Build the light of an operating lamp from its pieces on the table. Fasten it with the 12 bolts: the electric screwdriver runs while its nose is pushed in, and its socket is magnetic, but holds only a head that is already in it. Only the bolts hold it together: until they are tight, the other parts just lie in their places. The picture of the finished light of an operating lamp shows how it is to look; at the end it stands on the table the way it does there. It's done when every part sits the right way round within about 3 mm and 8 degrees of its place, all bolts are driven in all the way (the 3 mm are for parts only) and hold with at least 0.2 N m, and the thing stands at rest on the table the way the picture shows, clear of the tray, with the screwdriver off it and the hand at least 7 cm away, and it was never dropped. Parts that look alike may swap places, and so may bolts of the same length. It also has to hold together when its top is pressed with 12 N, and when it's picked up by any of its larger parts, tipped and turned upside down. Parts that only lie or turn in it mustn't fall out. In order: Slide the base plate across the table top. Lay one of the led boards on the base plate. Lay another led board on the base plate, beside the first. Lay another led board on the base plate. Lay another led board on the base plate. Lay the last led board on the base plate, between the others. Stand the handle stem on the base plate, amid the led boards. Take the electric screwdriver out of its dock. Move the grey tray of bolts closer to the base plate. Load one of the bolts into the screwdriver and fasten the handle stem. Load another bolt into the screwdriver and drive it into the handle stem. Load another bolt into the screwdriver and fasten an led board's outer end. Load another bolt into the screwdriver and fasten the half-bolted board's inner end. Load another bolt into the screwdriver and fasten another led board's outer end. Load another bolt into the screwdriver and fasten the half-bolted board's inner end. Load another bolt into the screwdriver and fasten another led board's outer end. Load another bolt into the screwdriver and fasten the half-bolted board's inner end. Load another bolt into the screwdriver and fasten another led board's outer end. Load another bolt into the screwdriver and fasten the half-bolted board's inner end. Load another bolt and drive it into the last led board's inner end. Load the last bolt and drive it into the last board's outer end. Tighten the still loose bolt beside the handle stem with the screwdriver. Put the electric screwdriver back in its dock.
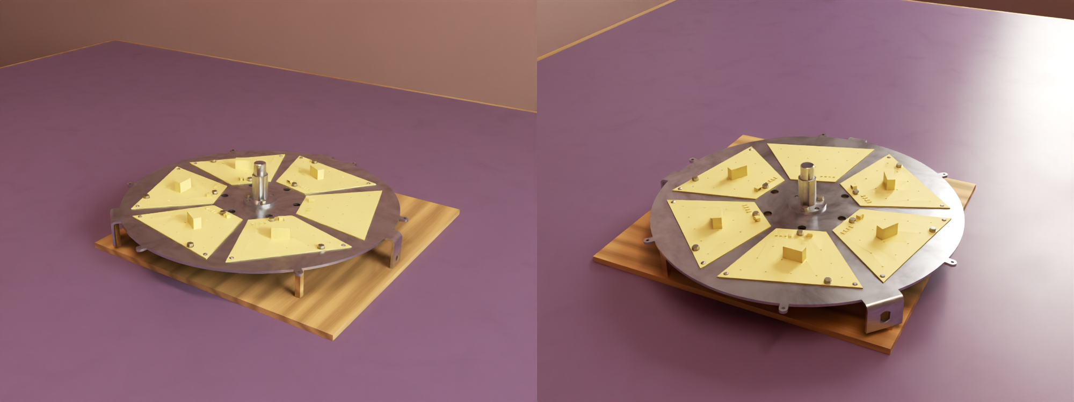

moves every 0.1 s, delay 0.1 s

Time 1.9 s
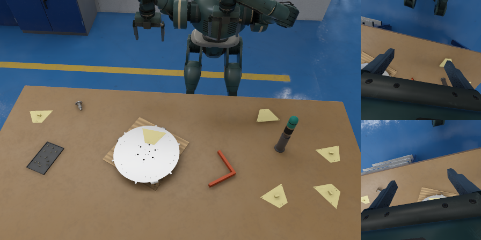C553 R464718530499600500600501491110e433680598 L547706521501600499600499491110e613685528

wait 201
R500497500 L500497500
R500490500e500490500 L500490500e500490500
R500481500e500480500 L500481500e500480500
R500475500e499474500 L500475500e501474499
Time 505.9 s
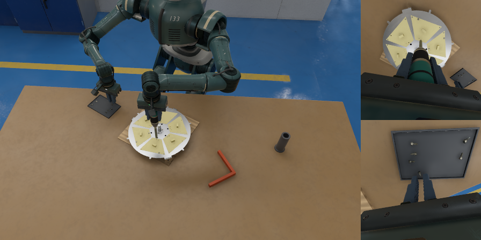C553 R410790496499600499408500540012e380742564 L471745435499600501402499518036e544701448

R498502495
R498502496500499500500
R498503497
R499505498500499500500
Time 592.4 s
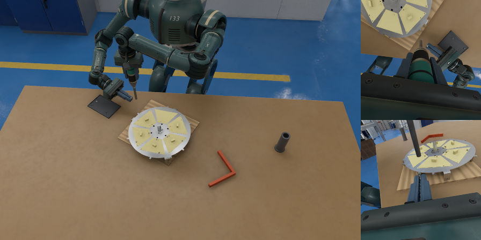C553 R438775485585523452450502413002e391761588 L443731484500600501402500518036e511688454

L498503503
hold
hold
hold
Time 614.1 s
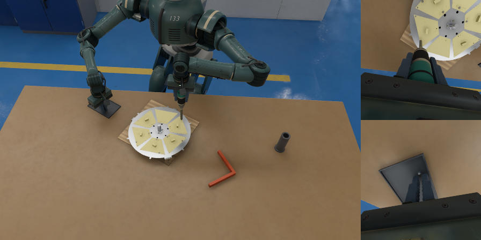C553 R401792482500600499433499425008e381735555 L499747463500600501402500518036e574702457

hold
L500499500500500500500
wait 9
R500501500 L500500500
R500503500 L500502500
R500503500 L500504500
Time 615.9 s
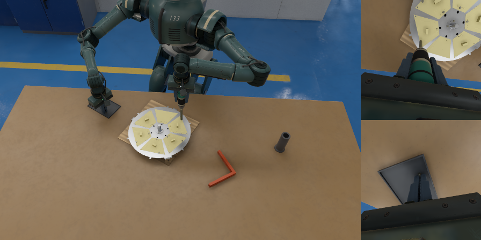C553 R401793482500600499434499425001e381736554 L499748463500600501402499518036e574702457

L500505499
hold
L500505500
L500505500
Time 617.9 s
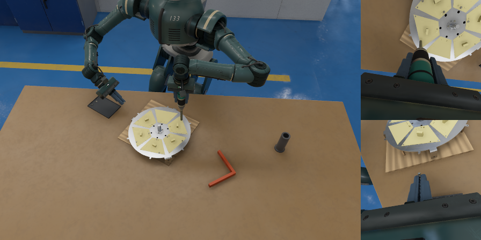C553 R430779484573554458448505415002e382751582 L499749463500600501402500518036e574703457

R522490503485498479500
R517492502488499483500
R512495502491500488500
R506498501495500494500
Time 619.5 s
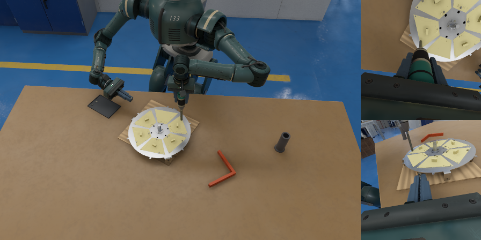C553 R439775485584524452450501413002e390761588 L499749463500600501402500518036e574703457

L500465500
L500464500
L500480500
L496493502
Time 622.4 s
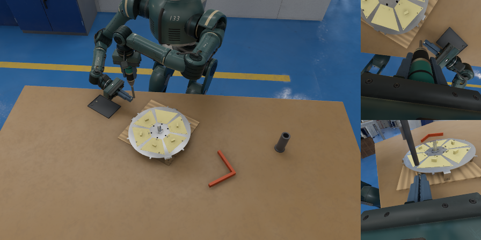C553 R439775485584524452450501413002e390761588 L442733485499600500402499518036e510690454

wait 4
L500499500
L496501502
L491504505
L490504506
L492503504
hold
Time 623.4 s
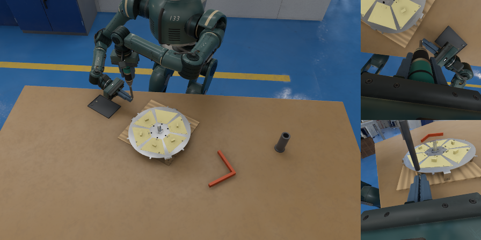C553 R439775485584524452450501413002e390761588 L439734487499600500402499518036e507690455

L499500501
hold
L500499500
hold
hold
L500499500
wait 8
L501500500500497500500
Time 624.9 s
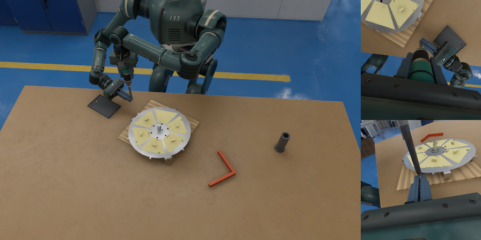C553 R439775485584524452450501413002e390761588 L438735487499600500402499518036e507690455

L501501500500489500500
L501501501500483500500
R500499500 L500500502500481500500
L499500502500481500500
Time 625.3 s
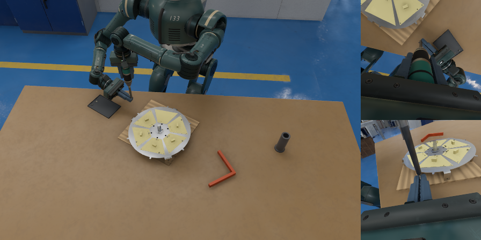C553 R439775485584524452450501413002e390761588 L438735487499600500400499497036e507690455

L498500500501480500500
L499500499501480500500
L500500499501480500500
L501499499500480500500
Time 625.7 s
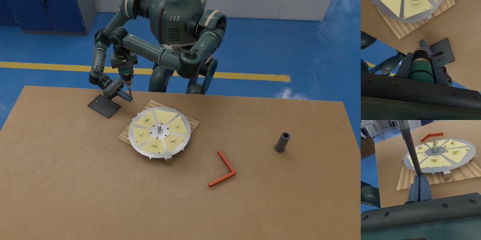C553 R439775485584524452450501413001e390761588 L437736487499600500405499468036e506689456

L501499500500481501500
L501500501500487501500
L500500501500502500500
L499500501500514500500
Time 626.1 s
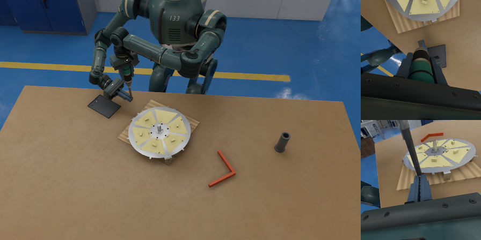C553 R439775485584524452450501413002e390761588 L438736487499600500411499454036e507689456

L499500501500519500500
L500499500500520500500
L500499500500520500500
L500500500501520500500
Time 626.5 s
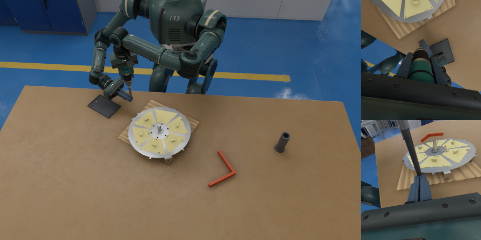C553 R439775485584524452450501413001e390761588 L438736487499600500402499481036e507690456

L500500500500520500500
L501500500500520500500
L501500500500520500500
L500500500501519500500
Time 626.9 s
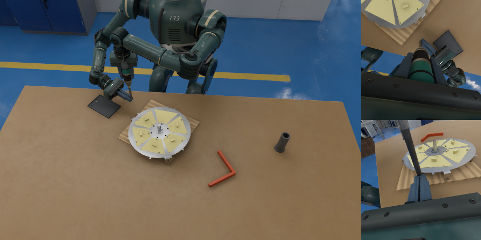C553 R439775485584524452450501413001e390761588 L438736487499600500401499510036e507691455

L500499500500519500500
L500499500500520500500
L500500500500520500500
L500500500500519500500
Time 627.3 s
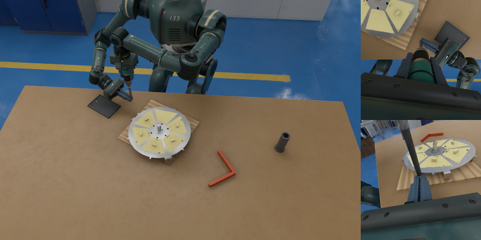C553 R439775485584524452450501413001e390761588 L439736487499600501408499539036e507692455

L500500500500519500500
L501500500500519500500
L501500500500520500500
L500499500500515500500
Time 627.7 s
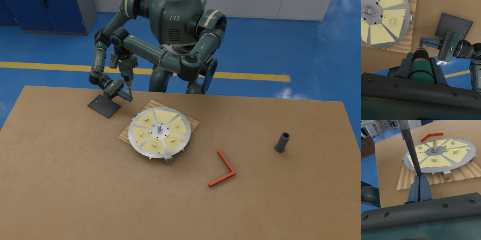C553 R439775485584524452450501413002e390761588 L439736487499600501423499563036e507693455

L500499500500504499500
L500500501500497499500
L500500501500497500500
hold
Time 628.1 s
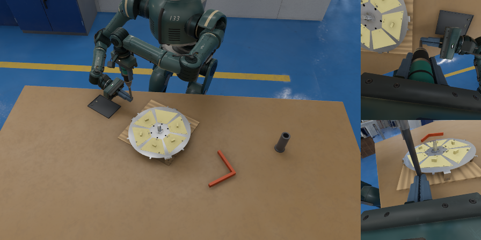C553 R439775485584524452450501413002e390761588 L439736487499600501424499565036e506693455

hold
L500500500
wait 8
R500499500500500499509
R500500500
R500501501
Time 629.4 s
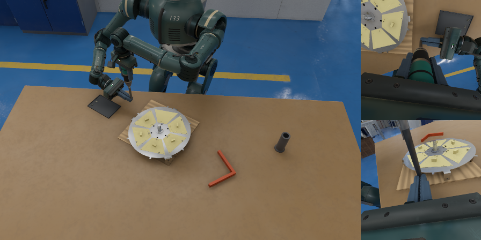C553 R439775485585524452450502413002e390761588 L439736487499600501424499565036e507693455

hold
hold
R500502500
R500503500
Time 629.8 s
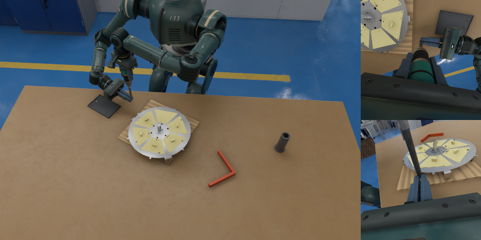C553 R439775485585523452450502413002e390761588 L439736487499600501424499565036e507693455

R500503501500500500509
R500503501
hold
hold
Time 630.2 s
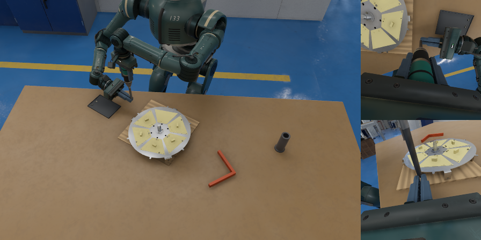C553 R439776485585523452450501413003e391761588 L439737487499600501424499565036e507693455

hold
hold
hold
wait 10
R500502500500500501515
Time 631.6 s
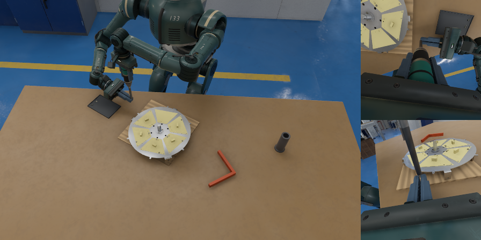C553 R439776485585523452450502413003e391761588 L439737487499600501424499565036e507693455

R500502500500500501507
hold
R498500501 L501497500
R496499503500500501507 L501496500500499500500
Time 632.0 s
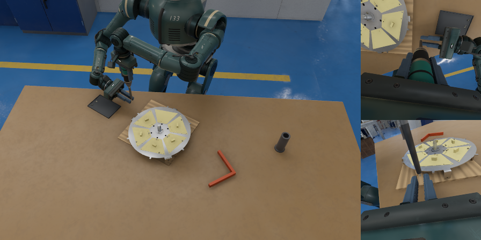C553 R439776485585523452450501413009e391761588 L439736487499600501424499565036e507693455

R490499505501499503500 L505495497500498500500
R485501506502499507500 L511495492500497500500
R478504506503499514500 L521497483500494500500
R473506506504498520500 L530500476500490499500
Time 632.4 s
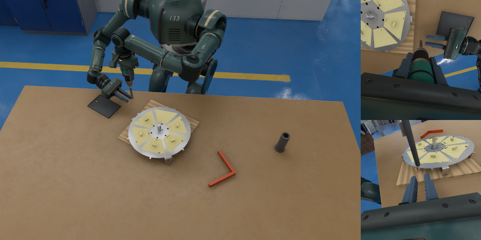C553 R433777487583531453451499413016e386757590 L442735485499600501422499562036e512692453

R469507506506496524500 L536503473501488499500
R467508507507495525500 L537504472501488500500
R466508507507495525500 L538503471500488500500
R466508507507495525500 L539502471500488499500
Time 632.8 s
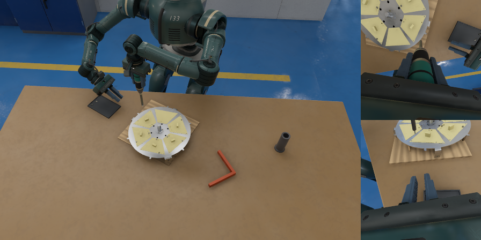C553 R420780490569561461458491410016e378747587 L457736473499600502412498548036e530695449

R466507507507494525500 L540503470500488499500
R466506507508493525500 L540503470500488499500
R465506508509493525500 L539503469500488500500
R465506510509493525500 L537504471500488500500
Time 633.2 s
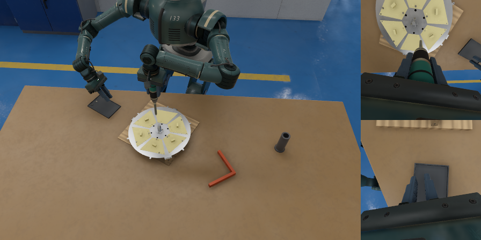C553 R405783493544586475471488405016e374739582 L474738460499600501405499531036e550697449

R464506510510492524500 L530509477500490499500
R464506508511492523500 L522512485500493499500
R468507506510493520500 L512513492
R474508505508494517500 L505510497499499500500
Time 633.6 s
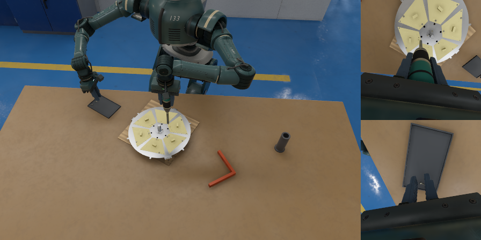C553 R389785497514599493485495401016e372734576 L485742451500600502402499518036e560700451

R483508504505496511500
R493507502503498505500 L500500500
R498504501
L500499500
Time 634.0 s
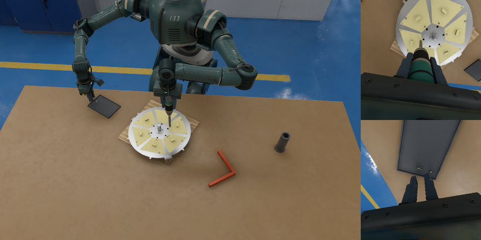C553 R383788498501600500490500400016e373733574 L486745451500600501402499518036e560701451

hold
hold
hold
hold
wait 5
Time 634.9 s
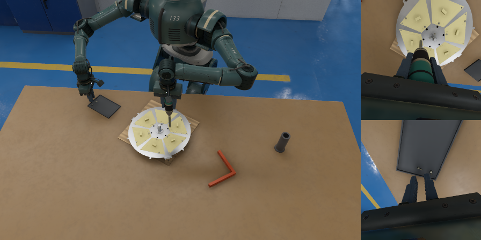C553 R383788498501600500490500401016e373733574 L486745451500600501402499518036e560701451

hold
hold
hold
hold
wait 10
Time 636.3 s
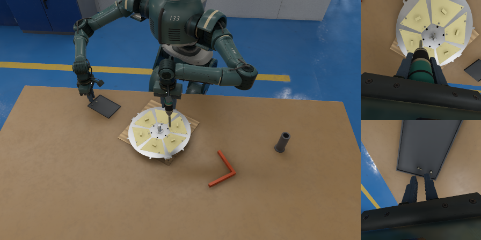C553 R383788498501600500490500401016e373733574 L486745451500600501402499518036e560701451

hold
hold
hold
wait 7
R500501500500500500503
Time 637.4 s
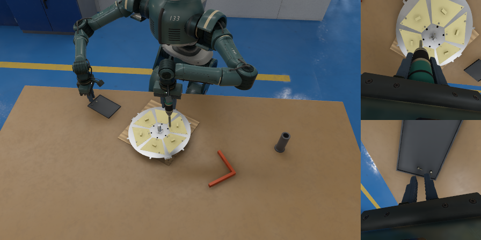C553 R383788498501600500490500401016e373733574 L486745451500600501402499518036e560701451

R502501500500498500500
R505502500500495500496
R506502499500494501500
R506502499500494501500
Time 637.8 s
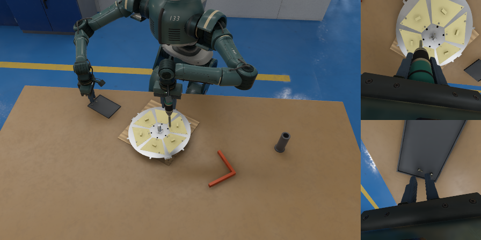C553 R385789498500600500495500400014e373734573 L486745451500600501402499518036e560701451

R505501499500494500500
R505501500500495499500
R505502500500495500500
R506503500500494500500
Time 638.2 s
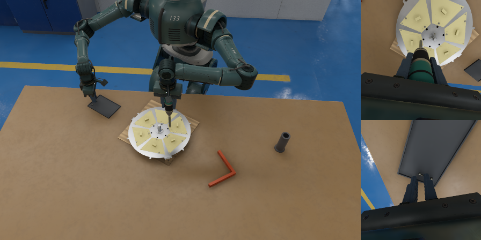C553 R387790498500600500504500400014e373734573 L486745451500600501402499518036e560701451

R506503500500494500500
R506503500500495500500
R505503500500495500500
R503503500
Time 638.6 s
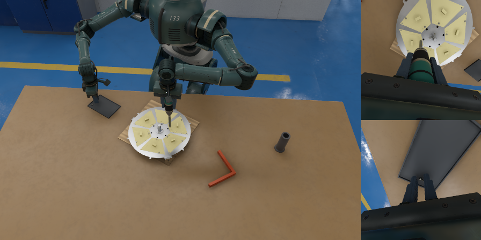C553 R390791498500600500512500401014e374735572 L486745451500600501402499518036e560701451

R501503500
R500504500
R499505501
hold
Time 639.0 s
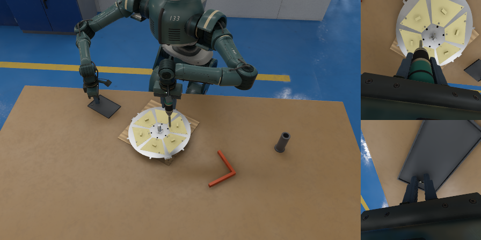C553 R390793498500600500513500401014e374735572 L486745451500600501402499518036e560701451

hold
hold
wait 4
R500500500499500500486
hold
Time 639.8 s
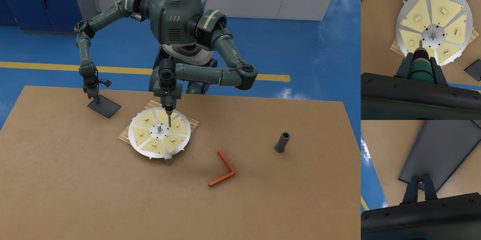C553 R390793498500600500513500401014e374735573 L486745451500600501402499518036e560701451

R500500499500500500500
hold
R501500500
hold
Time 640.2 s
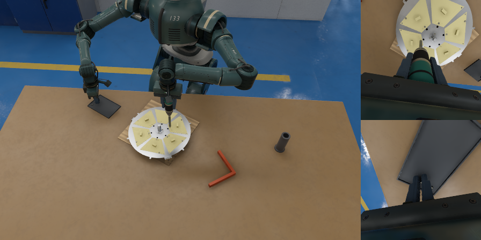C553 R390793498500600500512500401006e374735572 L486745451500600501402499518036e560701451

hold
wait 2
R500498500
R500495500
R503493498
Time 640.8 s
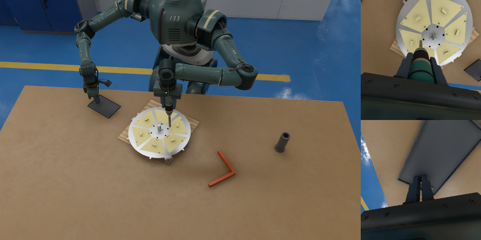C553 R390793498500600500513500401006e374735572 L486745451500600501402499518036e560701451

R508495495
R511499493
R509503493
R506505495
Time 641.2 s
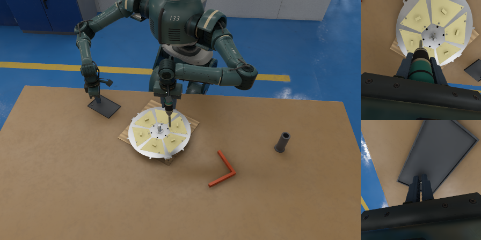C553 R393791496500600500513500401006e375735569 L486745451500600501402499518036e560701451

R502505498500500500515
R501504500500500500508
hold
hold
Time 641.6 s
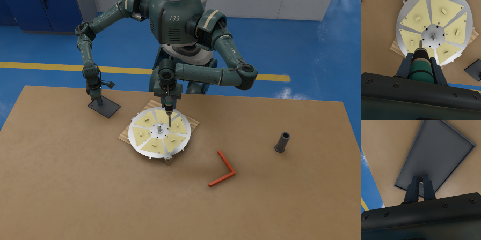C553 R394793495500600500512500401014e375736569 L486745451500600501402499518036e560701451

hold
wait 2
R499498500
R499495500500499500495
R495492499500494500500
